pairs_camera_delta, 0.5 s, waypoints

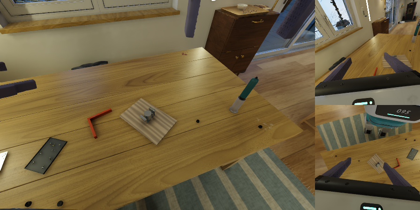R 117 -113 185, 0 65 76, -100 -3 3, 128. L -399 -82 360, 41 -39 82, 88 42 -24, 128. Base. Camera 1357, 0 -65 -76

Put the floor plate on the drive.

R: position x=+0 y=+0 z=+0 rotation rx=+0.0 ry=+0.0 rz=+0.0 | L: position x=-45 y=+36 z=-2 rotation rx=-7.6 ry=+6.9 rz=+0.5 | base forward=+0 left=+0 turn_left=+0.0
